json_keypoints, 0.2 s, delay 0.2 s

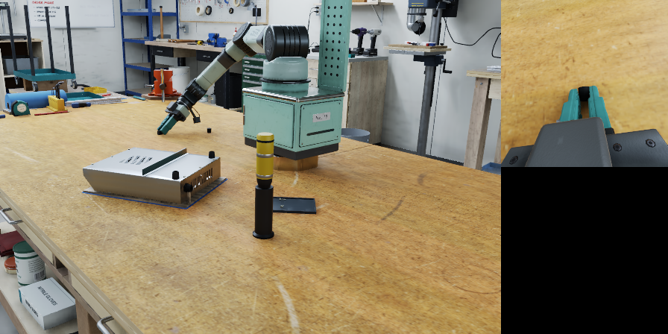R 128 -606 779, 74 0 -67, 0 -100 0, 16. Camera 1094 1133 1217, -61 -74 -29, -78 63 1
{"arm": {"points": [39.2, -606.0, 859.7, 128.3, -587.7, 779.4, 128.4, -623.3, 779.3]}}

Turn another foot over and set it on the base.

{"arm": {"points": [51.7, -594.4, 897.8, 138.8, -583.9, 815.3, 138.2, -604.3, 814.6]}}
